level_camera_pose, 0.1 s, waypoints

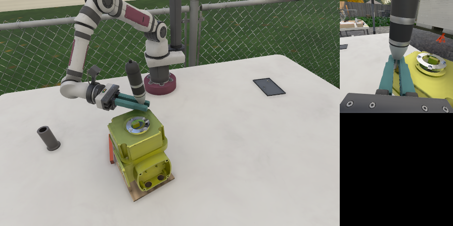R -89 354 447, 96 14 -25, -26 6 -96, 10. Camera 561, -2 65 76, 100 4 0
R478589362596514475474506404010

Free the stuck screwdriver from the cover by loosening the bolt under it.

R477589362596515475474505404024
